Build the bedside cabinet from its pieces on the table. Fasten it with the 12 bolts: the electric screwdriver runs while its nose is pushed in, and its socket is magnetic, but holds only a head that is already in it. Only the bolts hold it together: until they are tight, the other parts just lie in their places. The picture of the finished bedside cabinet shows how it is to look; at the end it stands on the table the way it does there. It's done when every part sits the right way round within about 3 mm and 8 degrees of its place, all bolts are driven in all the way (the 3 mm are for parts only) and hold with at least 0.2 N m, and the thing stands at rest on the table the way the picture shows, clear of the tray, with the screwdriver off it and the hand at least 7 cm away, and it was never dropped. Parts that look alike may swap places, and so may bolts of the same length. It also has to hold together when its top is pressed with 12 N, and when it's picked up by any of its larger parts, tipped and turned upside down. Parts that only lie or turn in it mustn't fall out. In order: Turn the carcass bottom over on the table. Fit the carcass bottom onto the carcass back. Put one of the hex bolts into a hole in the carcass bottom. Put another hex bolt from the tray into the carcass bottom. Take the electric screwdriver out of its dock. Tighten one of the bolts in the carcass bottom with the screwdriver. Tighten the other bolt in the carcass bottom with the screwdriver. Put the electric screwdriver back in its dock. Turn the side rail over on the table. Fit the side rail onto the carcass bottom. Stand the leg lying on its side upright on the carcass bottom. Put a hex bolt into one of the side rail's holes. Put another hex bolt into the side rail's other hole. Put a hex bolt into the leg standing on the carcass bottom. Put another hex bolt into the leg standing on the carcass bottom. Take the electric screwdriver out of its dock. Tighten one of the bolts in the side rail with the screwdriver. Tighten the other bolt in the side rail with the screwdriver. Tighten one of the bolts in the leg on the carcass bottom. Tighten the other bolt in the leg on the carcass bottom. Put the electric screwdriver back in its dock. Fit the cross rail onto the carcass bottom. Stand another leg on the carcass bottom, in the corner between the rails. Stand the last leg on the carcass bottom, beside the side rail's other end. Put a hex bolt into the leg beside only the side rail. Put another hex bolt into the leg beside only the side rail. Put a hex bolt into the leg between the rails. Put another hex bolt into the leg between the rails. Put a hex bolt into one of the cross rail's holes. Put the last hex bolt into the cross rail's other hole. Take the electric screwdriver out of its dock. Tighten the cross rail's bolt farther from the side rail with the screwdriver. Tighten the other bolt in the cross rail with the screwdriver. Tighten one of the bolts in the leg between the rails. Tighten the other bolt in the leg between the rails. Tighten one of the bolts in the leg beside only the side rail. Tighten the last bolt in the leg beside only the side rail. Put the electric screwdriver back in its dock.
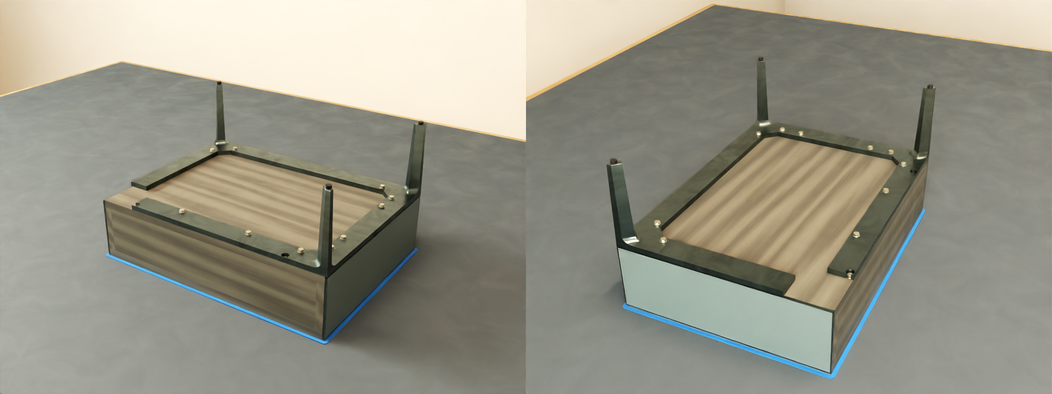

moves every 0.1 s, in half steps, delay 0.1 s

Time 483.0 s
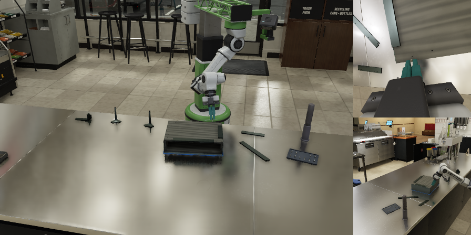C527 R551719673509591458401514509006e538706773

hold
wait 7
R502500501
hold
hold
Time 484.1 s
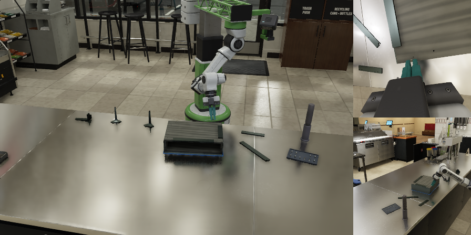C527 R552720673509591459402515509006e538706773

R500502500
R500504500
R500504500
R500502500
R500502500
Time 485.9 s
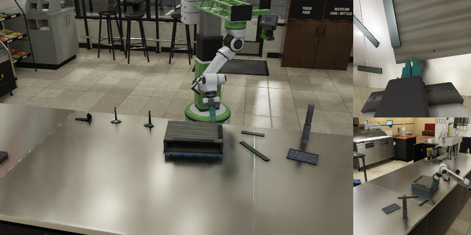C527 R552721673509591459402515509006e539707773

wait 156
R502500499
R502500499500500500515
R502502499498500499506
hold
hold
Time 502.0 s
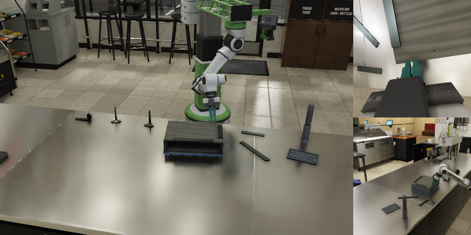C527 R552721673509590458402515510012e539707773

R500488500
R499468502
R515458498502494501500
R541456492504488501500e485468465
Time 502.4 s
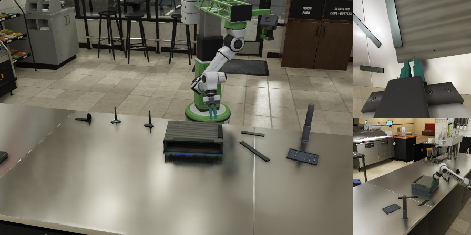C527 R553717673510590458402515509012e539706772

R570462488506480502507
R591470485507474504500e497464443
R602474484509470505511e492452438
R600474483509468505500e484434436
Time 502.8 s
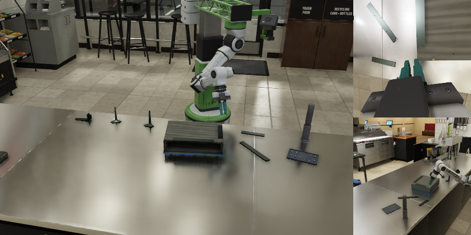C527 R569710670514593465401512494012e537699763

R597474485509470505515e495436432
R599474487509470505500e504434431
R599474487509470505504e510432430
R597474487507470504500
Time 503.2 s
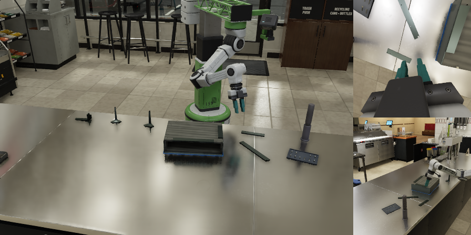C527 R591704667517595475405509472031e536685748

R599474487507468504505e543452431
R601474486507468506500
R600470483506470508504e559446429
R599468485506470508500e554426432
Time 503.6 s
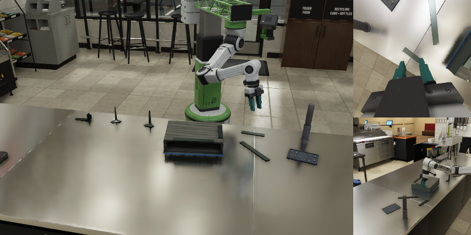C527 R613699664517597485413508451040e544673732

R597466487504470507504
R597472487504470507500e574444447
R597480487504470507505
R597476487504470507500
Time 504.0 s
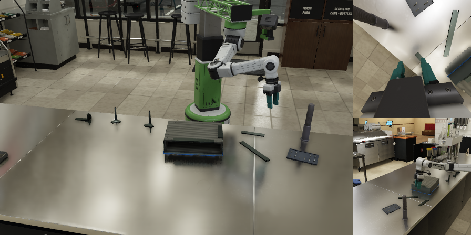C527 R634692661514599492426505432048e559659719

R597474485504470507504
R598470483502470509500
R596468482500470508504e608450475
R598470483500470508500
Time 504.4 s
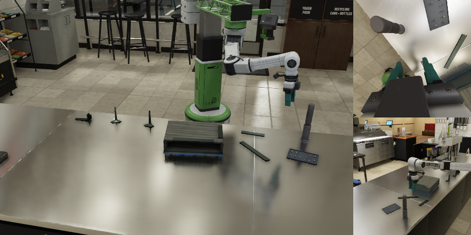C527 R655687657508600498444503417057e581650710

R594474482499470510504
R592478483499472510500
R574484487500478506500
R547496494501486504500
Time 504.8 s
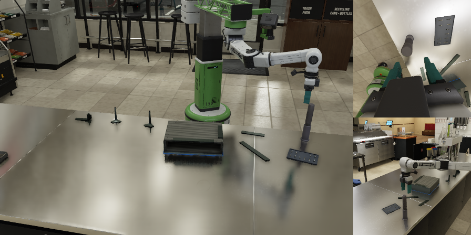C527 R676681654502600500463501407061e608640709

R522508496499492502500
R509512498
R501510498498500499504
hold
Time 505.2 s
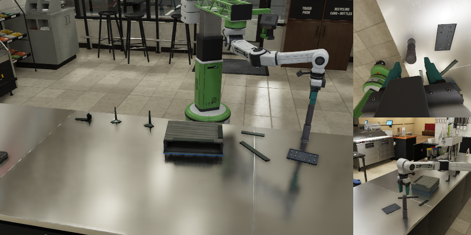C527 R680683653500600500468500405061e618639710

hold
R500500500
R500500500500500500497
hold
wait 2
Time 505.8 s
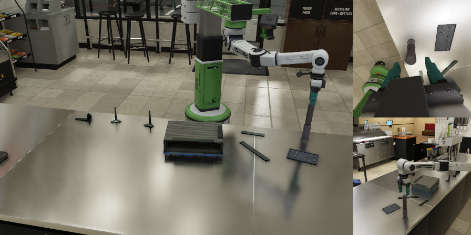C527 R680683653500600500468500405065e617639710

hold
hold
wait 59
R499504502500500500494
R503516505
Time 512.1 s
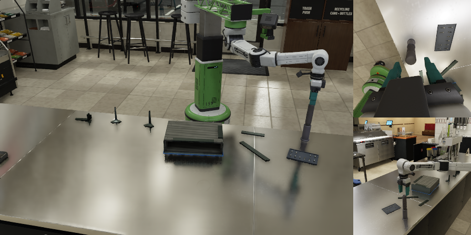C527 R680683653500600500468500405062e617639710

R505532505500500500488
R505550503
R501560502500500500492
R499558502
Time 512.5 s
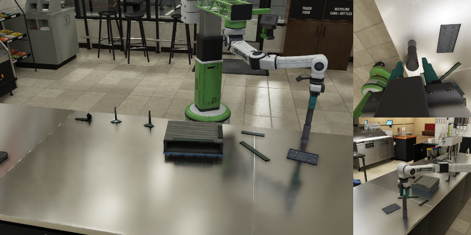C527 R681692654500600500468500405046e617643710

R498548499
R500540500
R502534501
R502522501
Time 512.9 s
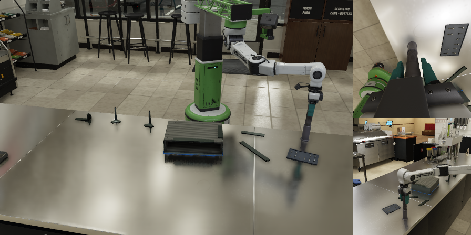C527 R681702654501600500468500405046e617650711

R502512501
R500504500
Re494494498
R500498500498500499460
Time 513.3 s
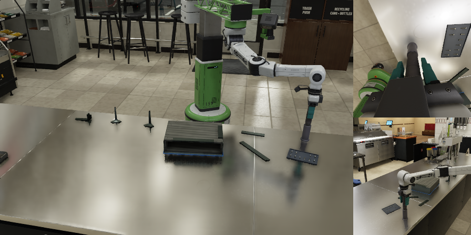C527 R681705654501600500468500405046e617652711

R500498500500500500460
R500498500500500500460
hold
hold
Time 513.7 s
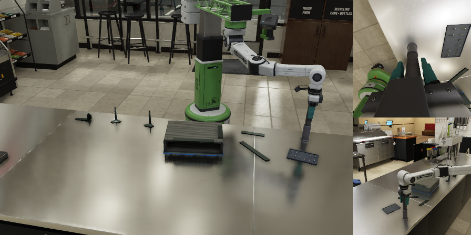C527 R682705654501600499468500405045e617651711

R500500500500500500460
R499500502
hold
hold
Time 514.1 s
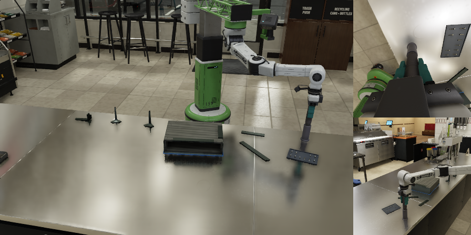C527 R681705654501600499468499405033e616651711

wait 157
R499496502
R502480501
R502460501
R500436500
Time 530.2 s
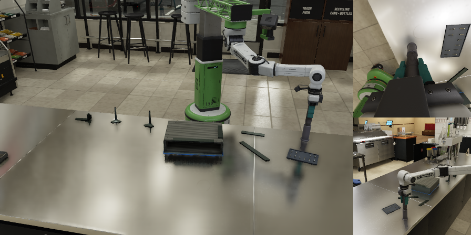C527 R682704654501600499468499405033e616651711

R499422498
R496420499
R494428500e497458497
R483438502
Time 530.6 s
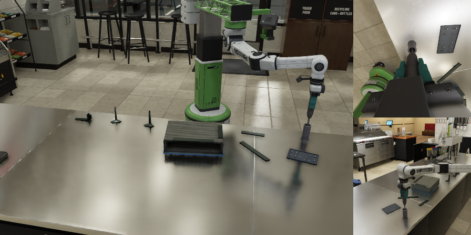C527 R681689654501600499468500405033e617643710

R470444502
R459452506
R446466508e436478491
R427478509e413474493
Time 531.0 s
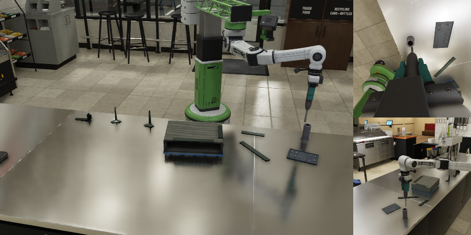C527 R676677654501600499468499405033e611637709

R410490511e397470497
R399502514
R394498517e392498510
R393498515e392484517
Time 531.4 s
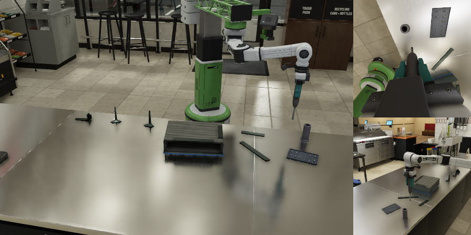C527 R657675657501600499468499405033e590633709

R389496512e396474524
R391498512
R393504513502500501500e413504530
R395498513
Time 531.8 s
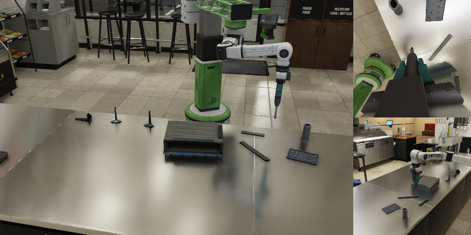C527 R634675659501600499468499405033e567631713

R393498513e419502538
R396498516
R398496516
R399498514e434502544
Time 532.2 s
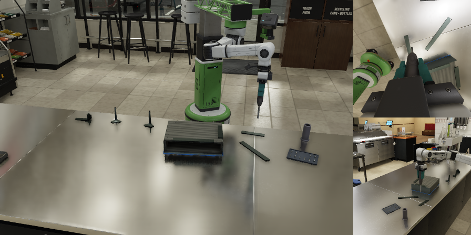C527 R611676662501600499468500405033e549632722

R397498514e437478549
R396500516e440470554
R394500515
R391500514e447500552
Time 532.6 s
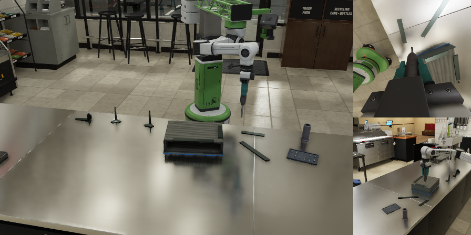C527 R588676665501600499468500405033e535629732

R391500514
R396500516
R407500514e466502543
R427496511
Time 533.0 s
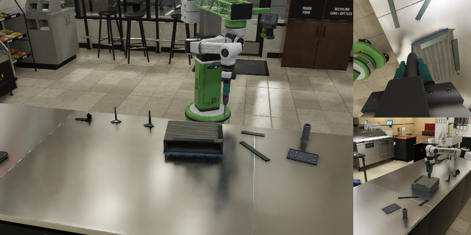C527 R565677668501600499468500405033e524631744

R448496507
R470498504
R483496502
R491498502
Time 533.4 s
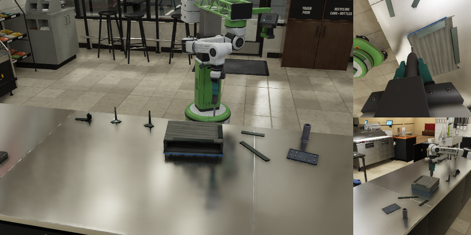C527 R553676670501600499468500405033e520631749

hold
hold
hold
R500496500
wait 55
R502504501
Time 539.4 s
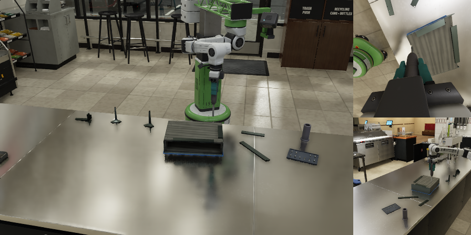C527 R551676670500600499468500405033e520631750

R504516501
R504524501
R503526503
R503522503
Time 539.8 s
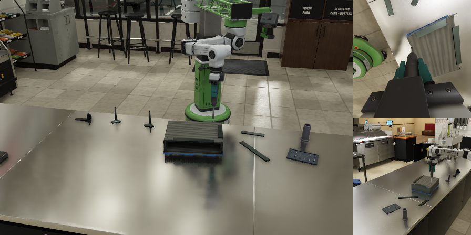C527 R552681670500600499468500405033e520633749

R501512502
R499504502
hold
hold
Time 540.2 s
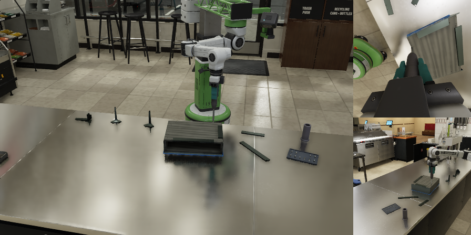C527 R552684671500600499468500405033e519635750

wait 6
R500500500
R502502501
R502502501
R502502501
R500504500
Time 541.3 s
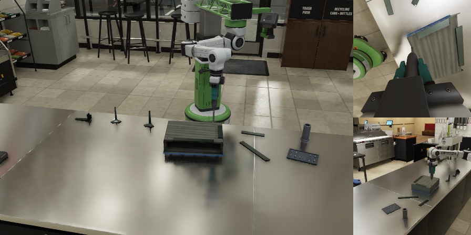C527 R552684671500600499468500405033e519636750

R500506500
R500508500
R500508500
R499510502
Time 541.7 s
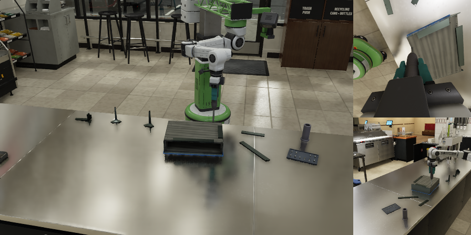C527 R552685671500600499468499405033e519636750

R499512502
R501512502
R500512500
R499510502
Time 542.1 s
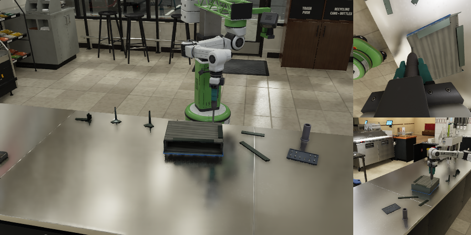C527 R552686671500600499468499405033e519637750

R499512502
R499512502
R500514500
R500516500
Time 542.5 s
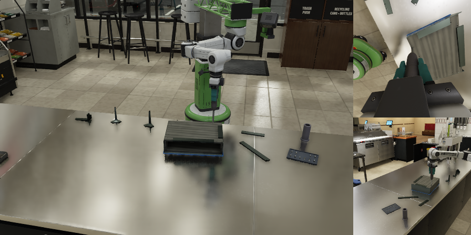C527 R552686671500600499468499405033e519637750

hold
hold
R501516502
hold
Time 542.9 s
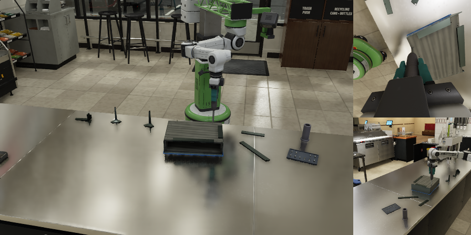C527 R552686671500600500468500405033e519637750

R500516500
hold
R502516501
hold
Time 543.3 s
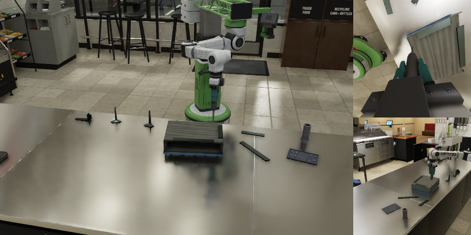C527 R552687671500600500468500405033e519637750

R501516502
hold
R499516502
hold
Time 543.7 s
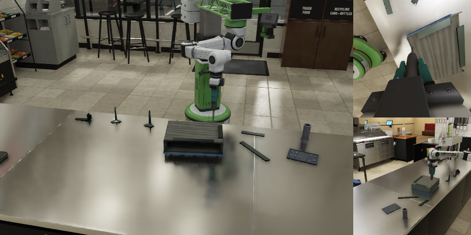C527 R552687671500600499468499405033e519638750

hold
R502516501
hold
R500516500
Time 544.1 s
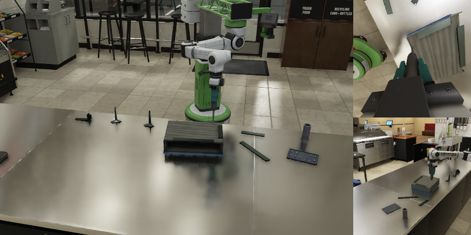C527 R552687671500600499468499405033e519638750

hold
hold
hold
hold
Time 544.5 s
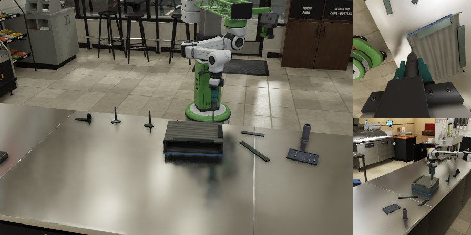C527 R552687671500600500468500405033e519638750

hold
hold
hold
hold
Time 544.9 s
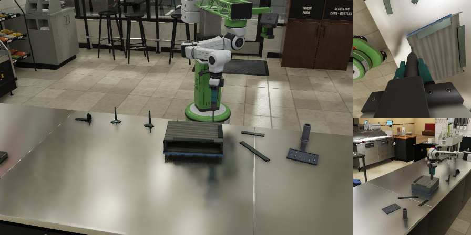C527 R552687671500600500468500405033e519638750

hold
R500514500
R499514502
Re497502503
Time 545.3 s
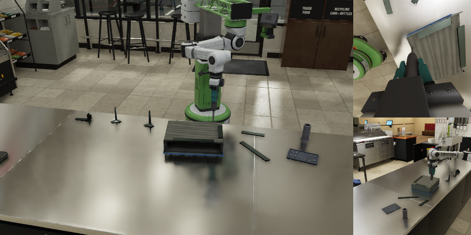C527 R552687671500600500468500405033e519638750

R499516502
hold
hold
hold
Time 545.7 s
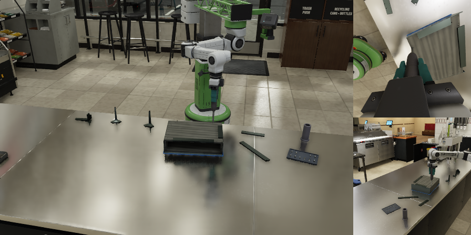C527 R552687671501600499468500405033e519637750

R501516502
hold
R499516502
hold
